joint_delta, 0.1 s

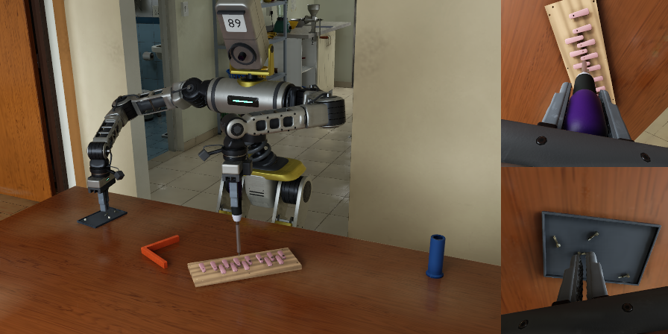R joints 32 75 -51 99 -105 75 -81, 373 -425 36, 0 0 -100, 98 20 0, 7. L joints 100 35 -99 81 -82 88 -30, 518 184 221, -1 0 -100, -97 -26 0, 34. Torso joints 402. Base. Camera 1817 891 829, -84 -43 -33, -45 89 -2

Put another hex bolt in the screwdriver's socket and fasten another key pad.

R506499495499500501356502 L501500500501500501501490 B500500500
